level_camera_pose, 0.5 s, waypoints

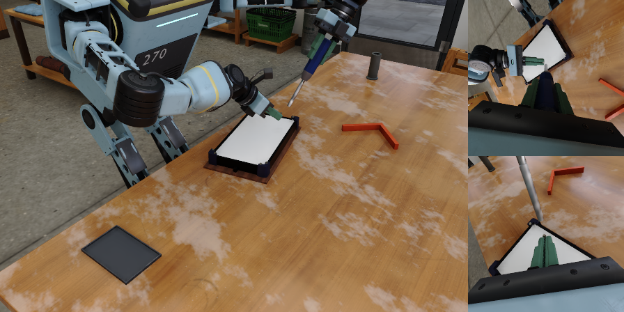R 127 559 1080, 69 66 30, 38 2 -92, 2. L 237 397 1127, -46 86 -21, 84 50 22, 30. Base. Camera 645, 0 55 84, 100 0 0
R532640520569566530538502408002 L559599532454586479584550522030 B500500500

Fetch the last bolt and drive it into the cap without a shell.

R535639523570564531540500408000 L559599532454586479584550522000
